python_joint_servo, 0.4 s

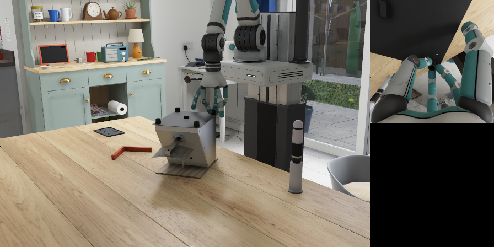R joints -27 15 134 0 30 -153, 393 170 207, 0 0 -100, -100 0 0, 14, tips 0 -14 146, 89 -29 145, 8 12 147, -10 13 146, -89 -29 145. Torso joints 750. Base. Camera 1396 1487 571, -54 -81 -24, -83 56 -2
arm.servo_j([-0.470, 0.270, 2.336, 0.002, 0.531, -2.670])
arm.gripper.move(0.014)
arm.move_thumb(0.000, -0.014, 0.146)
arm.move_index(0.089, -0.029, 0.145)
arm.move_middle(0.008, 0.012, 0.147)
arm.move_ring(-0.010, 0.013, 0.146)
arm.move_little(-0.089, -0.029, 0.145)
torso.move(0.750)
base.move(0.000, 0.000, 0.000)

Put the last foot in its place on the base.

arm.gripper.move(0.017)
arm.move_thumb(0.000, -0.016, 0.147)
arm.move_middle(0.009, 0.013, 0.147)
arm.move_ring(-0.010, 0.014, 0.146)
arm.move_little(-0.089, -0.028, 0.145)
